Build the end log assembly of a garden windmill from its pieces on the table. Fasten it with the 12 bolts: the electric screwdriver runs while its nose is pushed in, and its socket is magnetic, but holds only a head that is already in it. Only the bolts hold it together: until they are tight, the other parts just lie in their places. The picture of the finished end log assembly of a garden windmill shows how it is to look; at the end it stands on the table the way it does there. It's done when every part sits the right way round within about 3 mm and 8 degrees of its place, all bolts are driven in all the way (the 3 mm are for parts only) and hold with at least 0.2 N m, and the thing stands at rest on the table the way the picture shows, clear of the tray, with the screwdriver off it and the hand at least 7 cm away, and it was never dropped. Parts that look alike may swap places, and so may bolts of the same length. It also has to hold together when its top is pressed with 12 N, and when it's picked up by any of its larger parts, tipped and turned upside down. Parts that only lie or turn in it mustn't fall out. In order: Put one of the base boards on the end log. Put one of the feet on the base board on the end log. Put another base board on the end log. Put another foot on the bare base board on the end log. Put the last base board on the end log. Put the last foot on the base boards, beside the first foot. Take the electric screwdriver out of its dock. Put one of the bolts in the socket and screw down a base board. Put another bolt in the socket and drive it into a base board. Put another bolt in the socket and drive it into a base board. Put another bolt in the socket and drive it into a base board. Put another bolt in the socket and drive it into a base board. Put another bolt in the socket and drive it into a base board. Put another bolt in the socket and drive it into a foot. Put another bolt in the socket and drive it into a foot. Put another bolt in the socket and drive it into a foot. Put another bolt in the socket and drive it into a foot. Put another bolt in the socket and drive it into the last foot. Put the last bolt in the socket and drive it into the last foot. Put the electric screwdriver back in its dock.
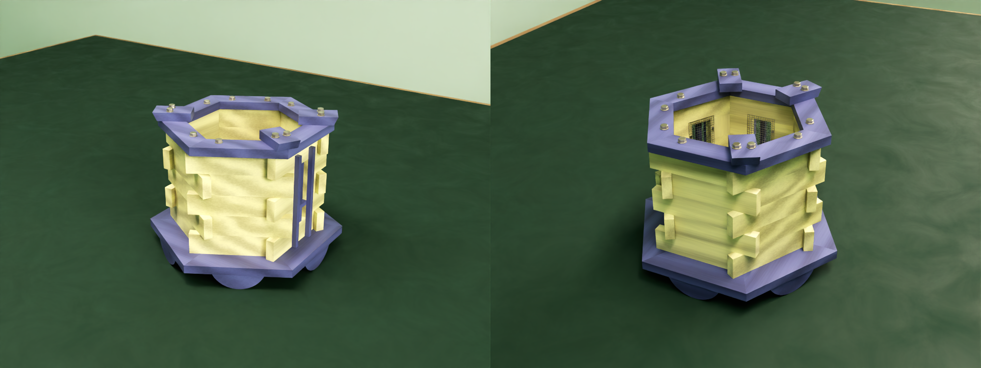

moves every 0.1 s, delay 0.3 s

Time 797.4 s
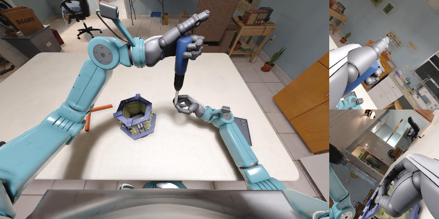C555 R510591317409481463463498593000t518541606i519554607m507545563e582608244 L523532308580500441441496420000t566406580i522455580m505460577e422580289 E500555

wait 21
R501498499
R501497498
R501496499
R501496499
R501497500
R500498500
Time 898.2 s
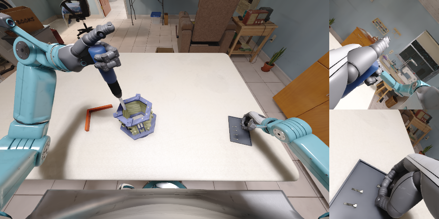C555 R603632317485599506538500592000t518540607i519553608m507544574e621583221 L471535299564497423423498436000t567406580i522453582m505459578e399584271 E500555

Rm500500497
Rm500500497
Rm500500497
Rm500500497
Rm500500497
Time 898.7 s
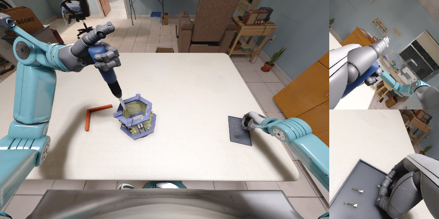C555 R604632317485599506538500592000t518540606i520552608m507544571e621583221 L471535299564497423423498436000t567406580i522453582m505459578e399584271 E500555

Rm500500497
Rm500500497
R500500500m500500497 L502498500
R500498500 L507495501
R499494500m500501498 L515490502
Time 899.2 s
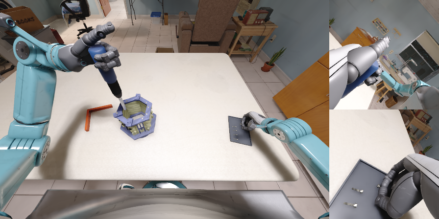C555 R603632317485599506538500592000t518540606i520552608m507544566e621583221 L471535299564497423423498436000t567406580i522453582m505459578e399584271 E500555

R498490500t500503498 L523484502
R495485500500499503500 L530478501
R490480500501498507500 L536473503
R482476501501496511500 L541472504
R473473501501495516500 L544475505501499500500
